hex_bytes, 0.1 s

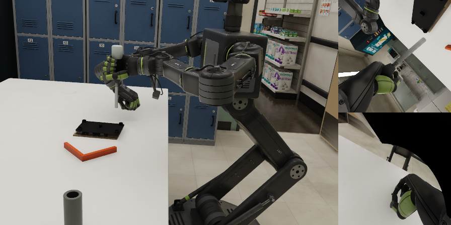R -147 478 1424, 1 99 17, 100 0 -6, 0, tips 18 41 106, 19 54 107, 7 44 64, -10 42 58, -22 41 52. L -220 239 1091, -85 5 -53, 52 -14 -84, 0, tips 35 -65 102, 20 -38 68, 5 -37 68, -9 -32 65, -22 -30 63. Base. Camera 507, 2 31 95, 100 -7 0

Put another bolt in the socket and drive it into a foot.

800800800800800800FFF800800800800800800800800800800800800800800800800800800800800800FFF80080080080080080080580080D800800800800800800800800800
